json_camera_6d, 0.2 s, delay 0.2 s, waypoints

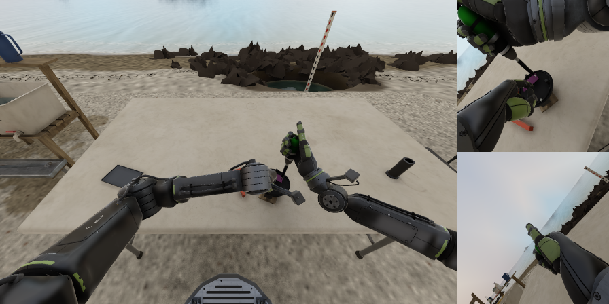R 151 -34 504, -93 -37 8, 36 -79 49, 0, tips 67 95 80, 22 47 83, 5 36 71, -11 35 70, -28 43 74. L 127 142 572, 0 71 71, -50 61 -61, 0, tips 32 -77 94, 29 -110 121, 6 -40 64, -10 -38 59, -22 -38 55. Base. Head 0 45. Camera 591, 0 -71 -71
{"right": {"position": [0.151, -0.034, 0.504], "rotation": [0.121, -0.484, -0.867, 0.359, -0.792, 0.493], "gripper": 0.000, "thumb": [0.067, 0.095, 0.080], "index": [0.022, 0.047, 0.083], "middle": [0.005, 0.036, 0.071], "ring": [-0.011, 0.035, 0.070], "little": [-0.028, 0.043, 0.074]}, "left": {"position": [0.127, 0.142, 0.572], "rotation": [0.866, 0.356, -0.351, -0.500, 0.611, -0.614], "gripper": 0.000, "thumb": [0.032, -0.077, 0.094], "index": [0.029, -0.110, 0.121], "middle": [0.006, -0.040, 0.064], "ring": [-0.010, -0.038, 0.059], "little": [-0.022, -0.038, 0.055]}, "base": [0.000, 0.000, 0.000], "head": [0.001, 0.786]}

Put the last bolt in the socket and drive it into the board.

{"right": {"position": [0.151, -0.032, 0.506], "rotation": [0.122, -0.484, -0.866, 0.359, -0.792, 0.493], "gripper": 0.000, "thumb": [0.065, 0.096, 0.080], "index": [0.022, 0.046, 0.081], "middle": [0.005, 0.038, 0.068], "ring": [-0.011, 0.036, 0.067], "little": [-0.028, 0.043, 0.072]}, "left": {"position": [0.127, 0.142, 0.572], "rotation": [0.873, 0.349, -0.341, -0.488, 0.617, -0.618], "gripper": 0.001, "thumb": [0.033, -0.078, 0.094], "index": [0.028, -0.110, 0.122], "middle": [0.006, -0.041, 0.064], "ring": [-0.010, -0.038, 0.059], "little": [-0.021, -0.038, 0.055]}, "base": [0.000, 0.000, 0.000], "head": [0.001, 0.786]}
